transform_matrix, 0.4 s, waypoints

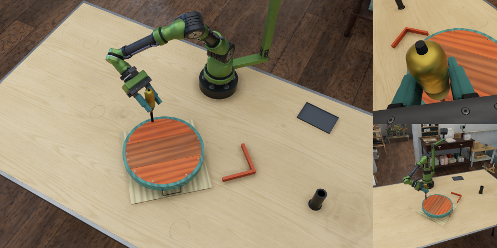R 196 -326 220, 75 43 -50, 50 -87 1, 40. Camera 1132 -463 1468, -54 15 -83, 28 96 -1
matrix: 0.435 0.496 0.751 0.196 0.254 -0.868 0.426 -0.326 0.864 0.006 -0.504 0.220; gripper: 0.040

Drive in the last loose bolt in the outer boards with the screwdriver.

matrix: 0.431 0.501 0.750 0.201 0.253 -0.865 0.433 -0.253 0.866 0.003 -0.500 0.222; gripper: 0.000
